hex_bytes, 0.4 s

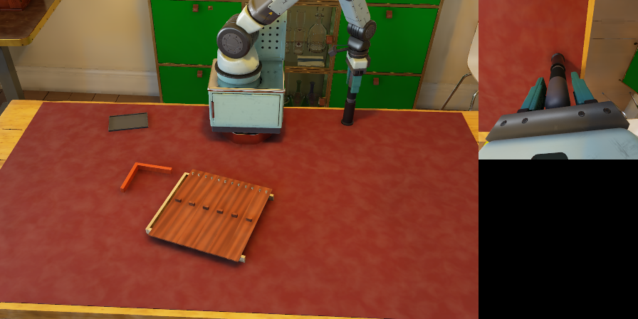R 407 964 1570, 1 100 0, -9 0 100, 50. Camera 1129, 0 64 77, 100 1 0

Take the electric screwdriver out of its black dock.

8007FB7FF800800800FDD
